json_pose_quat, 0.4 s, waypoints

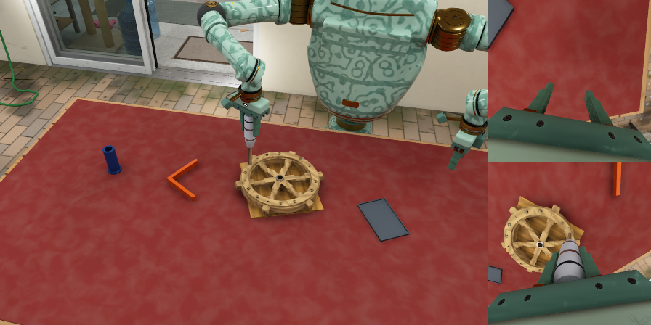R 484 -252 191, 1 0 -100, -30 -95 0, 37. L 311 363 130, 0 0 -100, -95 30 1, 60. Base. Camera 1419 131 985, -67 -29 -68, -39 92 -1
{"right": {"position": [0.484, -0.252, 0.191], "rotation": [0.001, -0.988, 0.154, -0.004], "gripper": 0.037}, "left": {"position": [0.311, 0.363, 0.130], "rotation": [0.001, 0.592, -0.806, -0.003], "gripper": 0.060}, "base": [0.000, 0.000, 0.000]}

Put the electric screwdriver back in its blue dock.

{"right": {"position": [0.484, -0.252, 0.197], "rotation": [0.002, -0.988, 0.152, -0.003], "gripper": 0.027}, "left": {"position": [0.310, 0.363, 0.131]}}
